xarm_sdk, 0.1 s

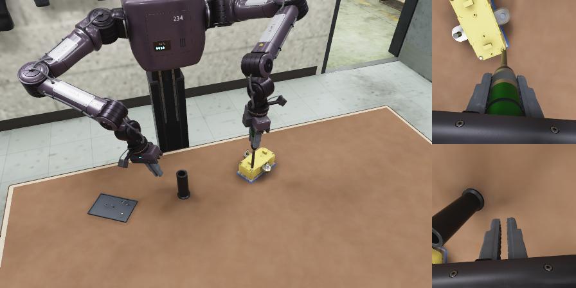R 452 -148 846, 10 34 -93, -62 -71 -33, 7. L 521 188 961, 0 -3 -100, 100 0 0, 29. Base. Camera 1359 -214 1736, -72 23 -65, 31 95 -1
right.set_servo_cartesian([451.8, -148.3, 846.4, -160.6, 8.0, -38.2])
right.set_gripper_position(58)
left.set_servo_cartesian([521.3, 188.4, 960.5, -179.9, 1.9, 90.0])
left.set_gripper_position(227)
base.move(0.0, 0.0, 0.0)

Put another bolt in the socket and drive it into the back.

right.set_servo_cartesian([462.0, -176.8, 841.3, -162.6, 13.7, -55.8])
right.set_gripper_position(67)
left.set_servo_cartesian([521.1, 188.5, 961.2, -179.9, 1.7, 90.0])
left.set_gripper_position(0)
base.move(0.0, 0.1, 0.0)
